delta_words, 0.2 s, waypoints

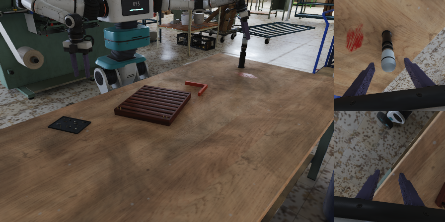R -428 436 1206, -1 100 0, 97 1 -26, 52. L 529 346 1694, 33 94 -2, 7 0 100, 80. Base. Camera 559, 0 47 88, 100 0 0

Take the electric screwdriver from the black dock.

R right 0 L down 36 tipaway 0 B500500500
